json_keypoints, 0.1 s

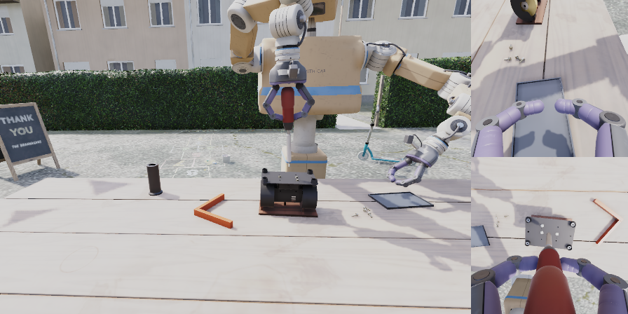R 485 -144 268, -3 5 -100, -1 -100 -5, 23, tips 0 -21 130, 0 19 130. L 390 208 52, 10 -68 -72, -100 -8 -5, 13, tips 0 15 130, 0 -15 130. Base. Camera 1154 -239 366, -96 -7 -28, -6 100 -2
{"right": {"points": [487.9, -150.0, 387.5, 484.9, -122.2, 268.8, 484.5, -165.0, 266.5], "thumb": [0.0, -20.5, 129.9], "index": [0.0, 18.9, 130.0]}, "left": {"points": [378.6, 290.2, 139.2, 373.8, 206.9, 51.5, 406.4, 209.6, 53.2], "thumb": [0.0, 14.8, 130.1], "index": [0.0, -14.5, 130.4]}, "base": [0.0, 0.0, 0.000]}

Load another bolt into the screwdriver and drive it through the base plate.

{"right": {"points": [495.0, -157.7, 368.6, 492.3, -145.7, 248.4, 492.0, -173.9, 248.9], "thumb": [0.0, -7.1, 122.3], "index": [0.0, -2.9, 116.2]}, "left": {"points": [378.7, 290.3, 139.2, 373.7, 207.0, 51.5, 406.4, 209.7, 53.2], "thumb": [0.0, 14.9, 129.2], "index": [0.0, -14.0, 130.5]}}
